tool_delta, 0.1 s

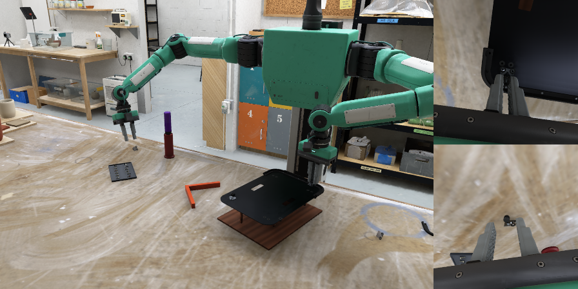R -399 597 1527, 21 93 -28, 79 0 61, 30. L 318 533 1007, 0 100 0, -70 0 72, 8. Base. Camera 650, 0 38 92, 100 -1 0

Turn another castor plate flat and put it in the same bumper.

R499499503500500501500 L500499502 B500500500
